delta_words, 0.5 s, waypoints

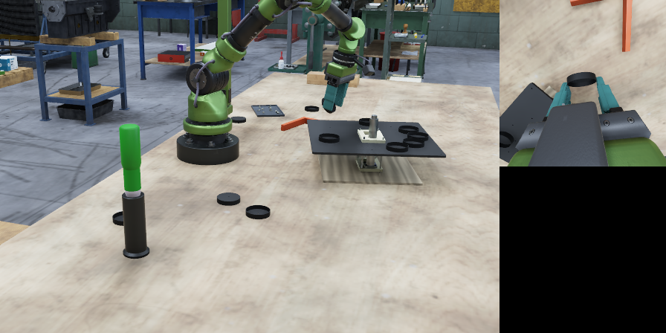R 250 389 1673, -16 98 12, 59 0 81, 51. Camera 504, 0 33 94, 100 -1 0

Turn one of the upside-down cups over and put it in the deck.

R right 16 up 22 near 76 tipnear 21 cw 3 tipright 26 close 9
